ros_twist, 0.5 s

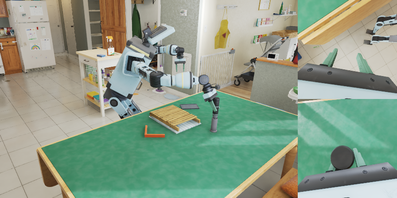R 656 -601 170, 45 -26 -85, -51 -86 -1, 36. L 434 303 181, 6 -34 -94, -100 -1 -6, 60. Base. Camera 365 -2043 804, -10 92 -37, 99 11 0

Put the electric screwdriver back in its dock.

right_twist: {linear: {x: 0.000, y: -0.003, z: -0.011}, angular: {x: 0.00, y: 0.00, z: 0.00}}
right_gripper: {position: 0.026}
left_twist: {linear: {x: 0.000, y: 0.000, z: 0.000}, angular: {x: 0.00, y: 0.00, z: 0.00}}
left_gripper: {position: 0.060}
cmd_vel: {linear: {x: 0.000, y: 0.000}, angular: {z: 0.000}}
